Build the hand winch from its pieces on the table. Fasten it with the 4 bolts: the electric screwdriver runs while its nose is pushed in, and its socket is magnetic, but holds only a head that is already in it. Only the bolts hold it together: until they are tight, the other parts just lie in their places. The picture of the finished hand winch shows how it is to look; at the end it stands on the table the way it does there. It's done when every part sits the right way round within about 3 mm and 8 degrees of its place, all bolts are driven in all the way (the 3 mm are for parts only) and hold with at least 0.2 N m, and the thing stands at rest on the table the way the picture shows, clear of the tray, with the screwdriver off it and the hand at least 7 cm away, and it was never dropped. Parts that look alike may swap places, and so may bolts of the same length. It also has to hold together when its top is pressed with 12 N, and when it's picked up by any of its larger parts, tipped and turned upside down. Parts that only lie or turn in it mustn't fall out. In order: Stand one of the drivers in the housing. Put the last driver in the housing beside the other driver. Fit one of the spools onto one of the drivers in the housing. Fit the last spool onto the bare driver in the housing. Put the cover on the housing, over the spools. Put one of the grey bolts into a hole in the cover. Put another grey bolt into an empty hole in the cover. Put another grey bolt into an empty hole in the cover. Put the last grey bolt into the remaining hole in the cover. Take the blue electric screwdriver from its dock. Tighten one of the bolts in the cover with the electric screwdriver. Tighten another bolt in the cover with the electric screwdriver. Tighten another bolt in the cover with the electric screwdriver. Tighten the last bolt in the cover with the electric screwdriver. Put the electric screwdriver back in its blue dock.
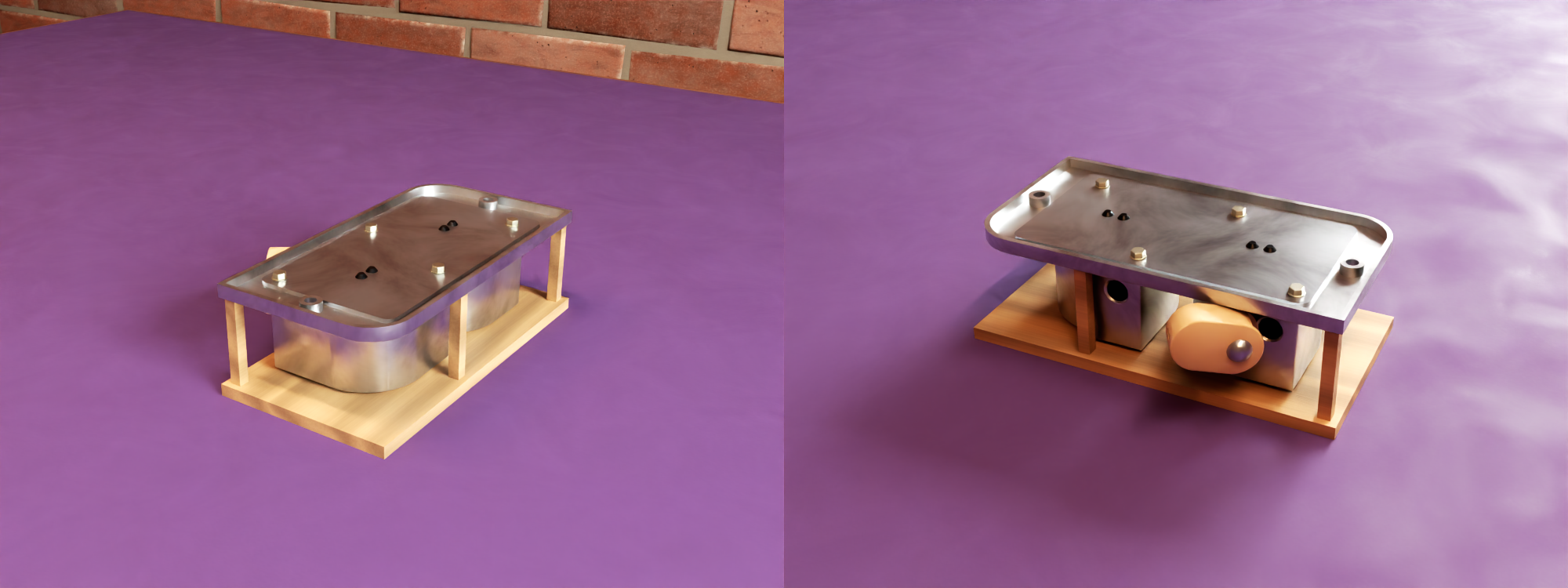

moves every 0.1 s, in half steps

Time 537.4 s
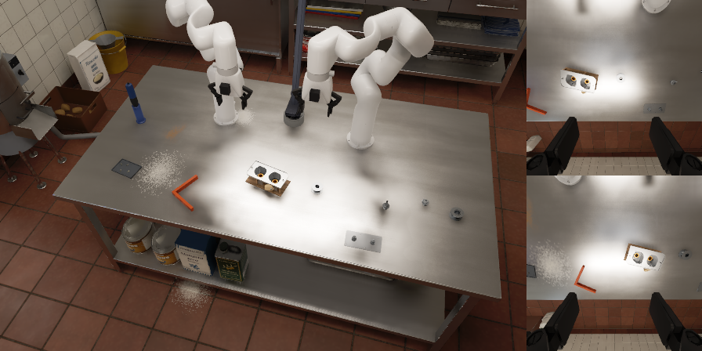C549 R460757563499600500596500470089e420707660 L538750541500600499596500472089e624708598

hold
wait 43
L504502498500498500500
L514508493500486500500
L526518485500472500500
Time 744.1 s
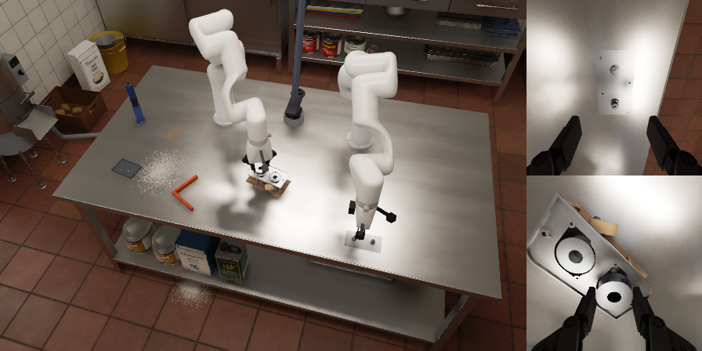C549 R484826545501600501403501476048e447707625 L577824465499600499474499403084e580717561

R502504499502502499500
R502506499503502501500
R501506497505502502500
R501508497507500501500
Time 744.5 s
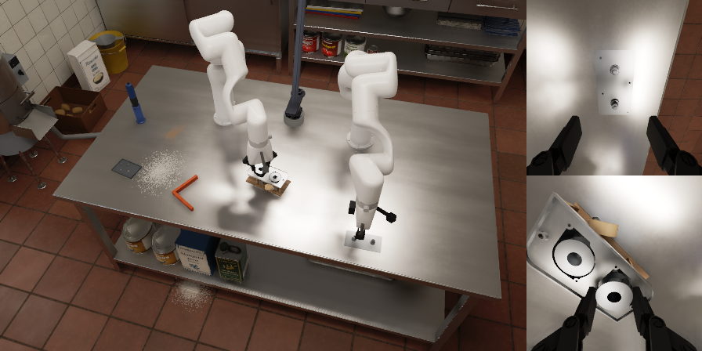C549 R485827544500600504403501477048e448708622 L577824465499600499474499403084e580717561

R499508498508500503500
R499506498508500503500
R502502499
R502502499503500501500
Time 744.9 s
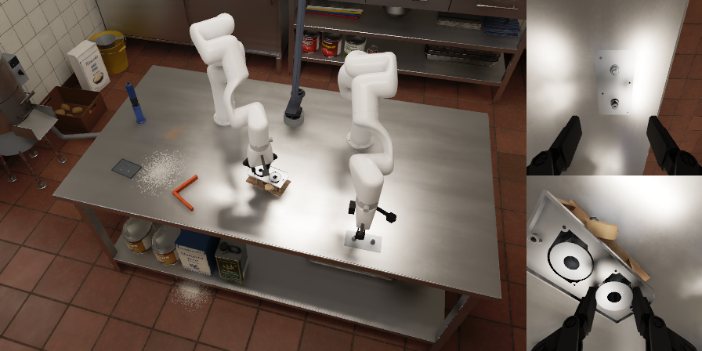C549 R485828544499600509403501477048e448709619 L577824465499600499474499403084e580717561

hold
hold
hold
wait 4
R498502501
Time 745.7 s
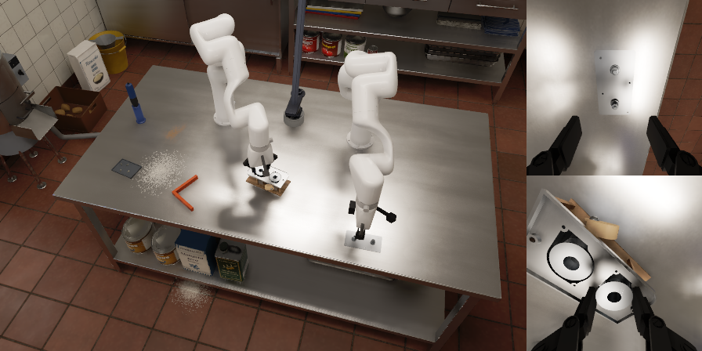C549 R485828544499600509403501477048e449709619 L577824465499600499474499403084e580717561

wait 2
R500502500
hold
R499504503
hold
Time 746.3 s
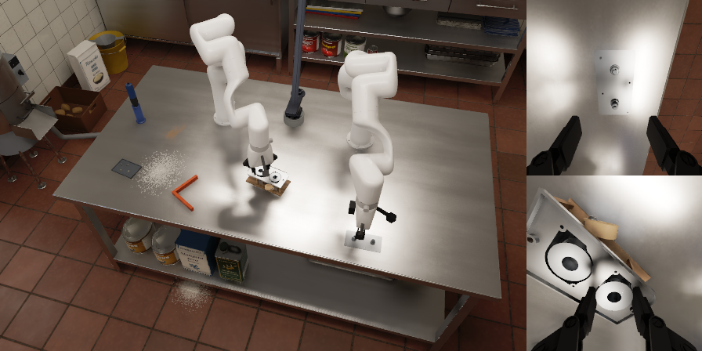C549 R484829544499600509403501477048e449709619 L577824465499600499474499403084e580717561

R500504504499500498500
R498502505496500497500
R498502505492500497500
R498504505489500497500
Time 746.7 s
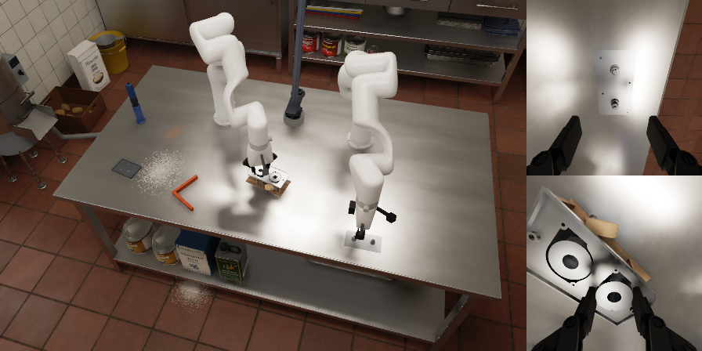C549 R484829545500600505403501477048e448708621 L577824465499600499474499403084e580717561

R500502504492500497500
R499502503495500498500
hold
R500502500
